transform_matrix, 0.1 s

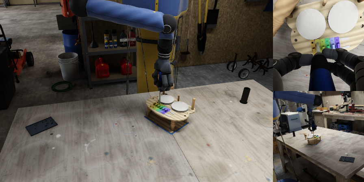R 578 174 195, 7 -3 -100, 74 67 3, 14, tips 0 -21 158, 15 16 159, -15 16 160. Base. Camera 1640 344 793, -83 -24 -50, -28 96 0
matrix: -0.669 0.740 0.072 0.578 0.740 0.672 -0.029 0.174 -0.070 0.034 -0.997 0.195; gripper: 0.014; thumb: 0.000 -0.021 0.158; index: 0.015 0.016 0.159; middle: -0.015 0.016 0.160
base: 0.000 0.000 0.000

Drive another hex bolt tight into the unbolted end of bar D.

matrix: -0.669 0.739 0.072 0.576 0.740 0.672 -0.028 0.175 -0.069 0.035 -0.997 0.195; gripper: 0.001; thumb: 0.000 -0.004 0.148; index: 0.015 0.001 0.152; middle: -0.015 0.002 0.153
